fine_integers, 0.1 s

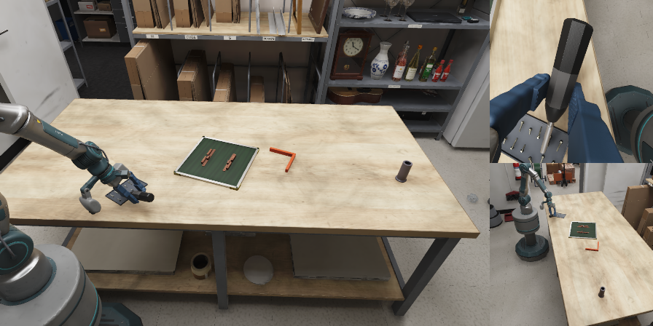R 340 -272 65, 4 -47 -88, -87 42 -26, 33. Base. Camera -473 -708 926, 77 2 -63, 3 -100 1
33996,-27221,6482,14575,-24647,6440,3271,0,0,0

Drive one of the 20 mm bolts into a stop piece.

34071,-26776,5873,14600,-24727,6452,64,-5,-4,-3
